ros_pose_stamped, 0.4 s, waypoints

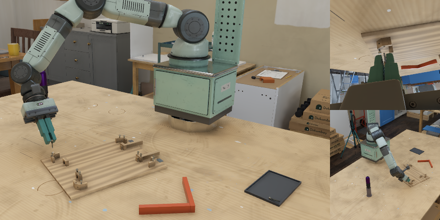R 526 -194 67, 17 65 -74, -96 26 1, 6. Camera 1094 614 485, -78 -53 -33, -57 82 2
pose: {position: {x: 0.5261, y: -0.1942, z: 0.0666}, orientation: {x: -0.564, y: 0.741, z: 0.223, w: 0.287}}
gripper: {position: 0.0062}

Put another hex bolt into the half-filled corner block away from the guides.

pose: {position: {x: 0.5283, y: -0.1859, z: 0.0537}, orientation: {x: -0.556, y: 0.746, z: 0.229, w: 0.286}}
gripper: {position: 0.0001}
